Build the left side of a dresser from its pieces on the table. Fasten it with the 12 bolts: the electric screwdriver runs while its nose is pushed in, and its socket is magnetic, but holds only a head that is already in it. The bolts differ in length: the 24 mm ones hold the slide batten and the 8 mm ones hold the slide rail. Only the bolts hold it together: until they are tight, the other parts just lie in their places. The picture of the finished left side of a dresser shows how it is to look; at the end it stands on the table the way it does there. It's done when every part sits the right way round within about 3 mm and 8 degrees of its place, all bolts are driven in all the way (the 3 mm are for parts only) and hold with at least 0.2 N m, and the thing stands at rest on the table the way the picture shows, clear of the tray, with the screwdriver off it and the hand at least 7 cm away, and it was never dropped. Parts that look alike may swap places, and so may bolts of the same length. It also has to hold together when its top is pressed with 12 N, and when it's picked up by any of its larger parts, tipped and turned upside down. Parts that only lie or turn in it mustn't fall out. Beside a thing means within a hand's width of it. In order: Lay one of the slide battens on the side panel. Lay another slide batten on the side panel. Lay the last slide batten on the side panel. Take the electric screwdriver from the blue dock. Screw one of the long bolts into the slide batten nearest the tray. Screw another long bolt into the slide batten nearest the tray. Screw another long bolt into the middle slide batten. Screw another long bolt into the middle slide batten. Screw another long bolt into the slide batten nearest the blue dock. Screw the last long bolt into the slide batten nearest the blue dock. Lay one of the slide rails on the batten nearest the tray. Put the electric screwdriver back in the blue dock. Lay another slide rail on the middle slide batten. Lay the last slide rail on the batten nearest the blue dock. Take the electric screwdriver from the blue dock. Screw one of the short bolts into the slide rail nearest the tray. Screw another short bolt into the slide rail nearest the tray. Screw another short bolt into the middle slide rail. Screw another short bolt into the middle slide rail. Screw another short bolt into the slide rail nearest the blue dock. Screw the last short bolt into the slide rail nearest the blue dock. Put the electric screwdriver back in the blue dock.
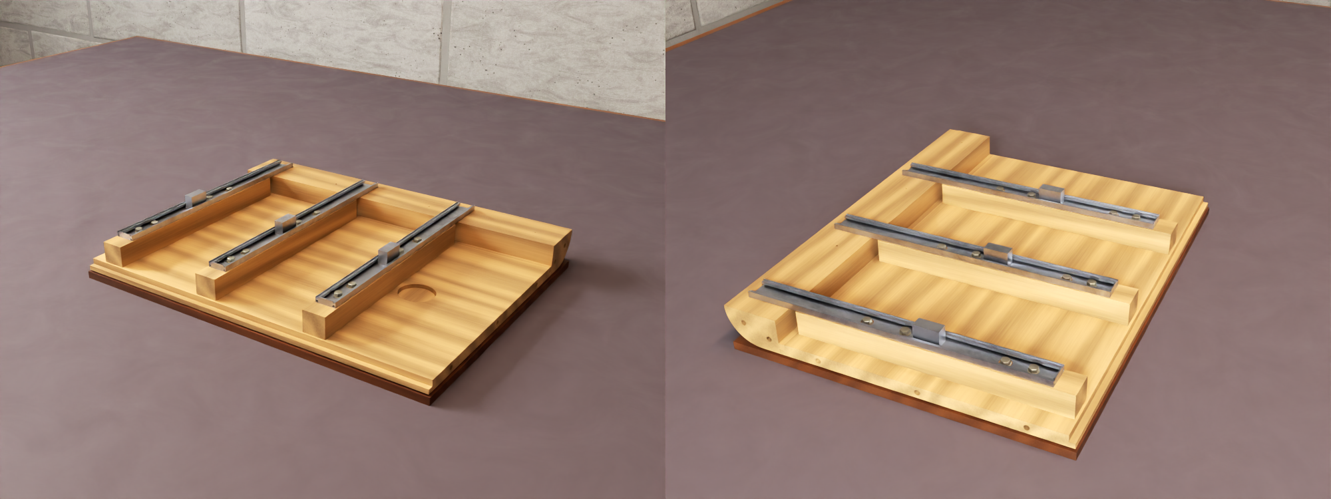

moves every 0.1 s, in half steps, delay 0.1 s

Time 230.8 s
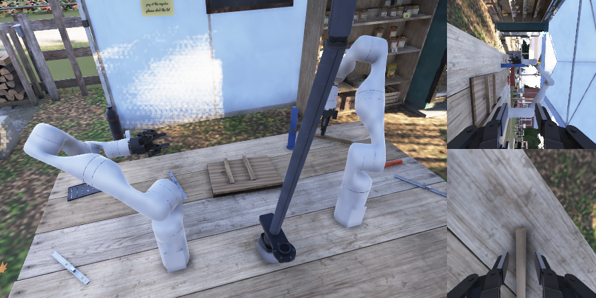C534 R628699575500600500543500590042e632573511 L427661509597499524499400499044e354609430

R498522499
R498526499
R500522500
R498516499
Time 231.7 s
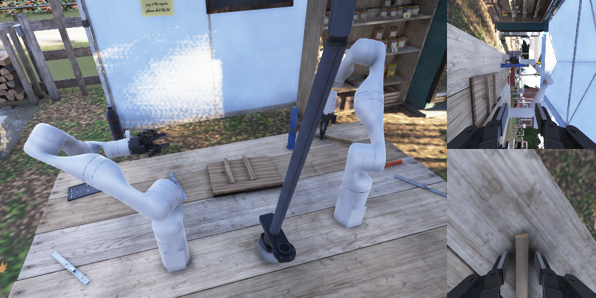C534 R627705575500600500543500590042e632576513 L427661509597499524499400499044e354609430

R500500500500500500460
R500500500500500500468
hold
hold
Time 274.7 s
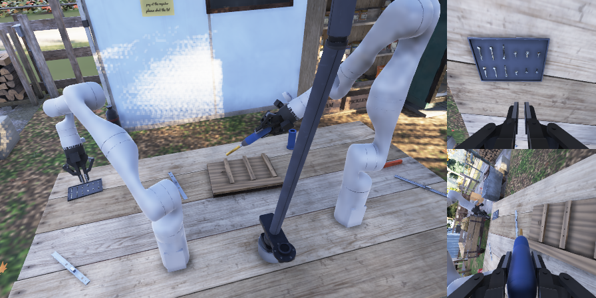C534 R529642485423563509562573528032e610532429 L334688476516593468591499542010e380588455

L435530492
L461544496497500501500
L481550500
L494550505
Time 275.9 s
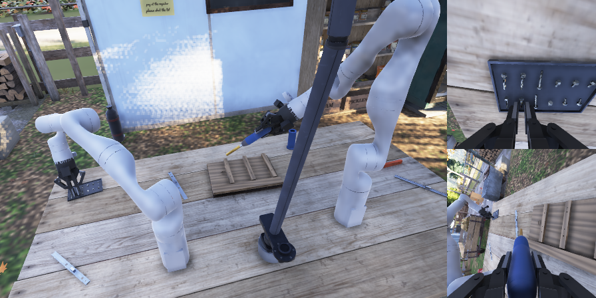C534 R529642485423563509562573528032e610532429 L324704475516593466590500543010e371607457

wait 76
L500502500500500500495
L500502500500500500495
L500502500500500500495
L501502498500500500494
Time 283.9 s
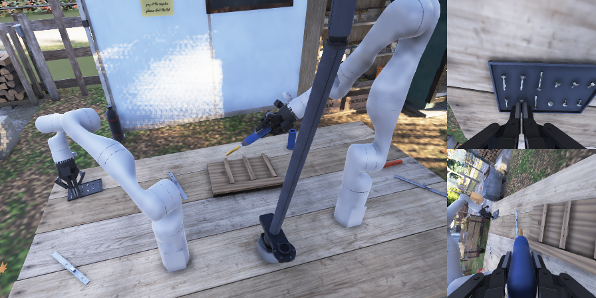C534 R529642485423563509562573528032e610532429 L324704475516593466590500543002e371607457

L500496500
hold
L500498500
L500492500
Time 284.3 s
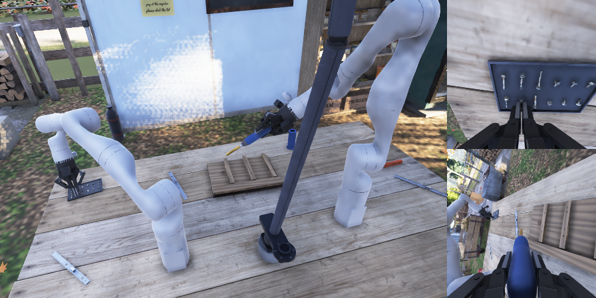C534 R529642485423563509562573528032e610532429 L324704475516593466590500543002e371607457

L498478499
L496460501
L498460499
L500470500
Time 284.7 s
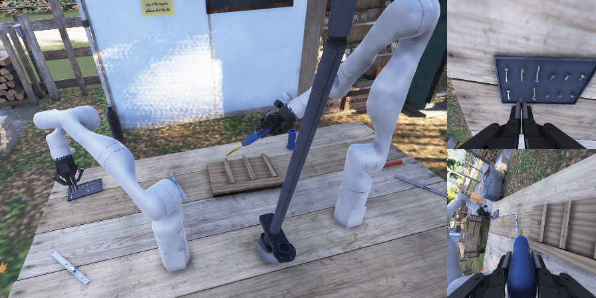C534 R529642485423563509562573528032e610532429 L323697476516593467590500543002e372604456

L503486499
hold
L500498500
hold
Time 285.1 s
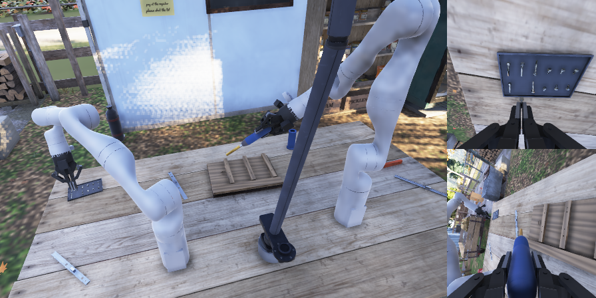C534 R529642485423563509562573528032e610532429 L324695475516593466590500543002e372603456

hold
hold
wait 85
L504500501501502498500
L516496501502506494500
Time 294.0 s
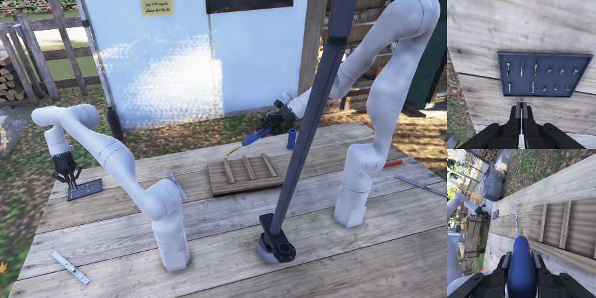C534 R529642485423563509562573528032e610532429 L324695475516593466591499542002e372603456

L537494503506512489500
L560488508510520482500
L581486509514528477500
L595484511515532473500
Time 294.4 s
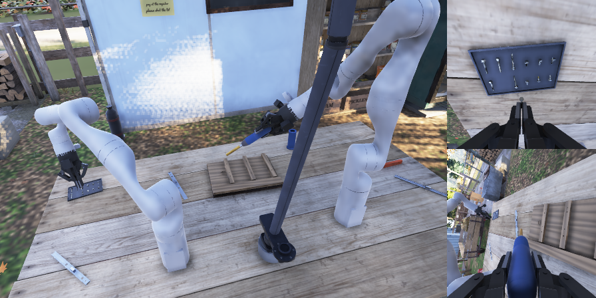C534 R529642485423563509562573528032e610532429 L336693477523592469595486528002e376593454

L603482513516532469500
L605482512516534469500
L602484509518534470500
L601484511520534469500
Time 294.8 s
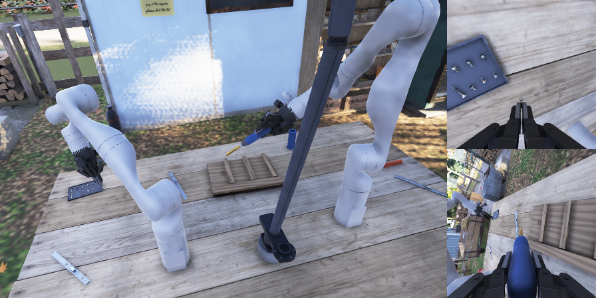C534 R529642485423563509562573528032e610532429 L358690479535590473593464500002e380583450

L601486511520532469500
L601488511522532471500
L599492510522532471500
L599490510524530472500
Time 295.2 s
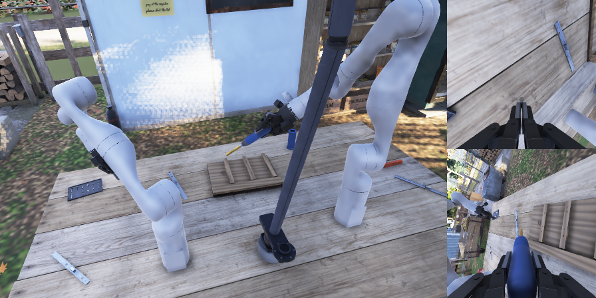C534 R529642485423563509562573528032e610532429 L380688482547585477580447471002e381577447

L601490511526530470500
L601492513528530471500
L601496513527530473500
L601496511529528474500
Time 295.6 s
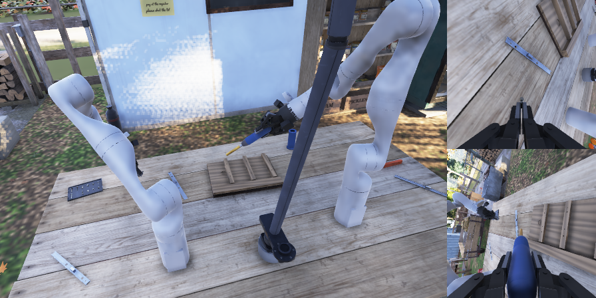C534 R529642485423563509562573527032e610532429 L402686484559578480558442443002e381575444

L601496511531528474500
L599498510531526474500
L601502513533526475500
L599504512536524473500
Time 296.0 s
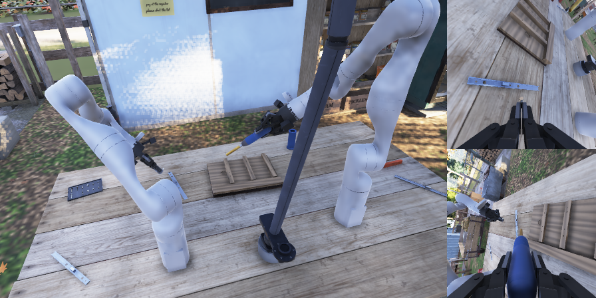C534 R529642485423563509562573528032e610532429 L425686487570570484533449421002e378577442

L599506512535524475500
L597506512535522475500
L599506512535522475500
L599508510537520476500
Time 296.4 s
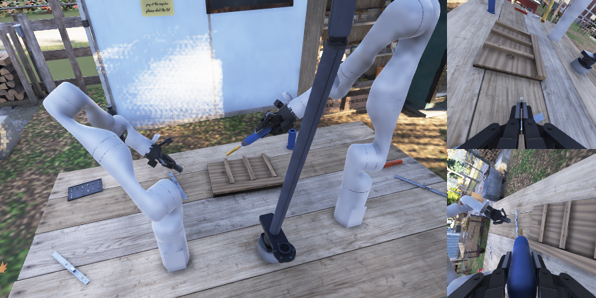C534 R529642485423563509562573528032e610532429 L446687489579560488509468406002e373584443

L599508510537520476500
L595508511536518478500
L581506511531514482500
L555504507521510488500
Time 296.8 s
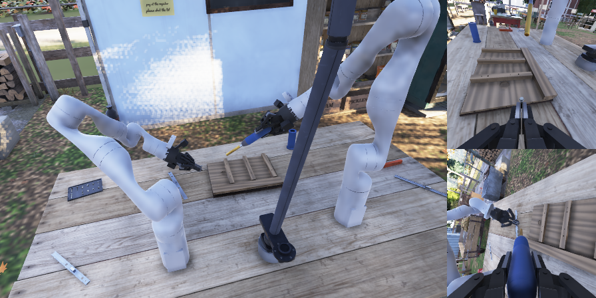C534 R529642485423563509562573528032e610532429 L466689491586550490492493401002e369597448

L528504505511504493500
L511502504506502495500
hold
L497502501
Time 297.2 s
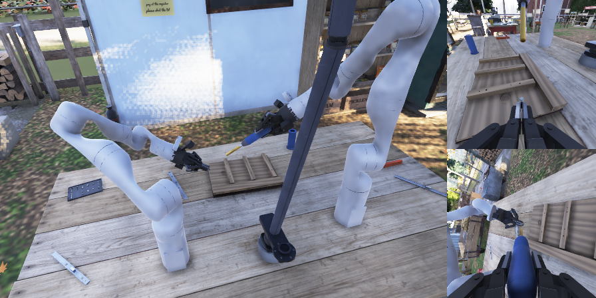C534 R529642485423563509562573528032e610532429 L470689492588547490489500401002e368600449

hold
hold
hold
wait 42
R496494501501500498500
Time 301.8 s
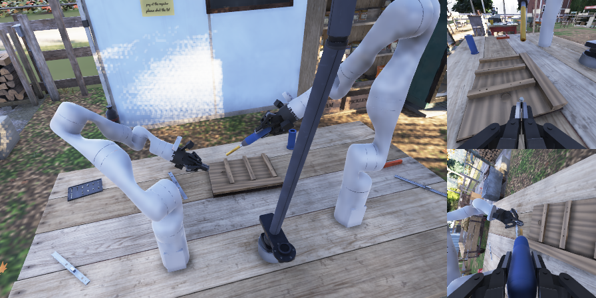C534 R529642485423563509562573528032e610532429 L470689492588547490489499401002e367601449

R487484502500500494500
R479476502499498491500
R476474503499498489500
R474474504502498488500
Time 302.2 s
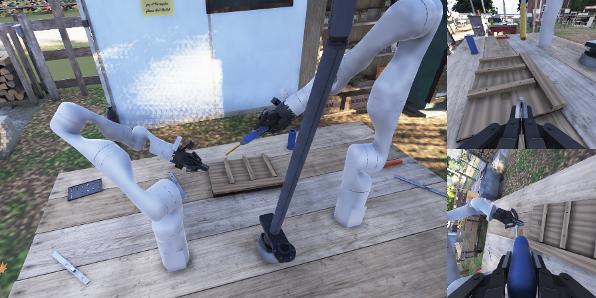C534 R526639485426567508566570527032e610532425 L470689492588547490489499401002e367601449

R474472504502500488500
R474470504501500490500
R474472504499498489500
R472476504499498489500
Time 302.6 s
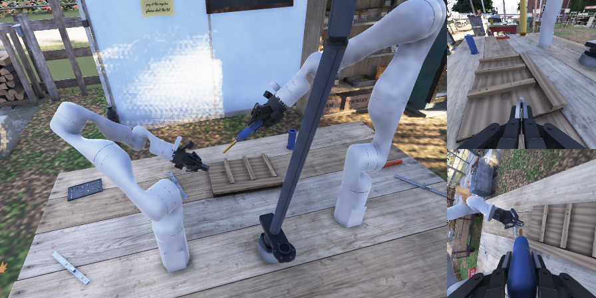C534 R521633486433573508572563528032e610533424 L470689492587547490489499401002e367601449

R472478504500500487500
R472476502502500488500
R472476504499498489500
R470478503499498489500
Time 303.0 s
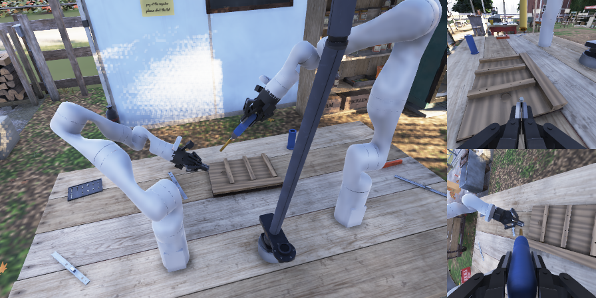C534 R515628487440580507578556529032e610532428 L470689492587547490489499401002e368601449

R469480505500498487500
R470482503500500487500
R469482505500500487500
R467482504500498487500
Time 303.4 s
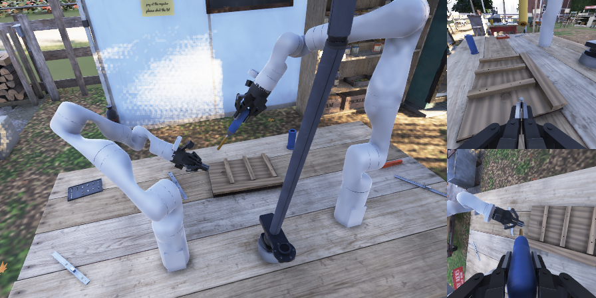C534 R508624488448585506583548529032e608532438 L470689492587548490489499401002e368601449

R467482506500498487500
R463486505498498485500e461508557
R453490504498498479500
R443494507500498475500
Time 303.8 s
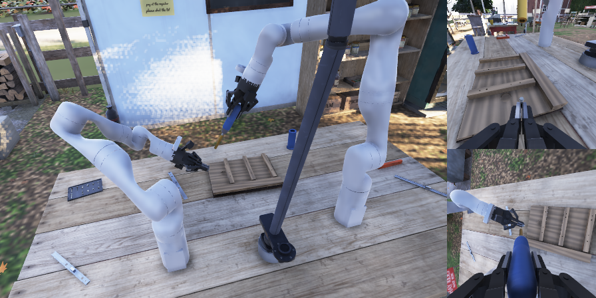C534 R500621489459591505588538530032e600535452 L470689492587548490489499401002e368601449

R439498508500496475500
R441506507498496474500
R441516507498498474500
R439520506498498474500
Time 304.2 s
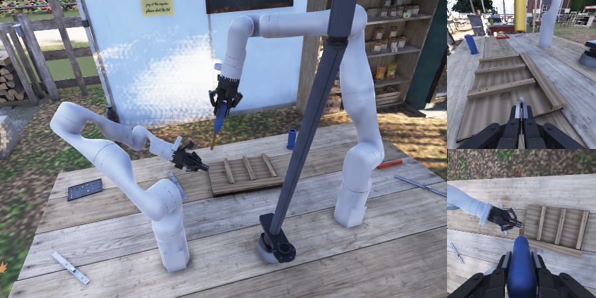C534 R488622491478598502593520531032e578543467 L470689492587548490489499401002e368601449

R444524505497496476500
R451530503499496477500
R455532503500496481500
R468530501500498487500
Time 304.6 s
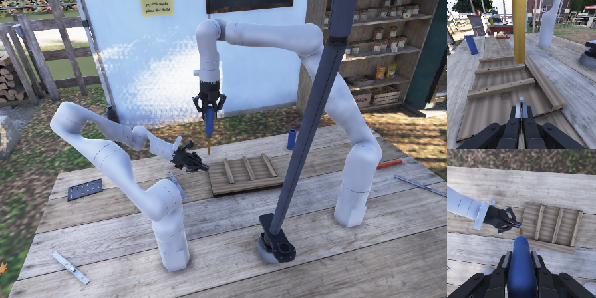C534 R476627492496600501594504533032e553558472 L470689492587547490489499401002e368601449

R487528502500500494500
R496516501
hold
hold
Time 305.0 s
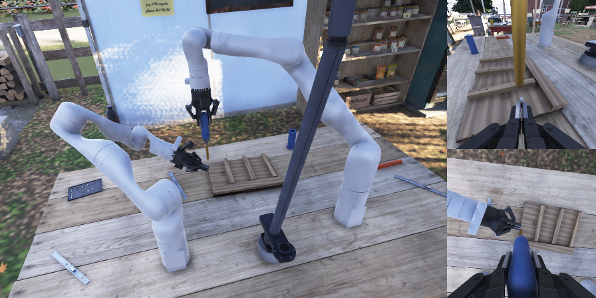C534 R473632492501600501594499534032e549561473 L470689492588547490489499401002e367601449

hold
hold
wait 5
R500498500499500497500
hold
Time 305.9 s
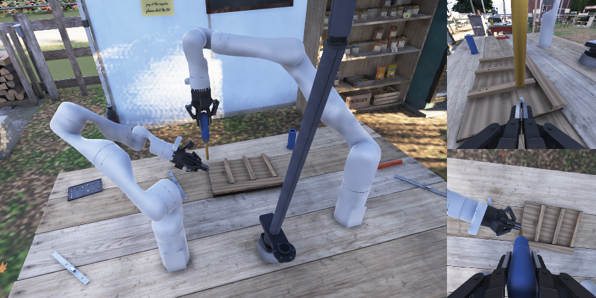C534 R473632492501600500594499534032e548562473 L470689492588547490489499401002e367601449

R500500500500500500500
R500498500
hold
hold
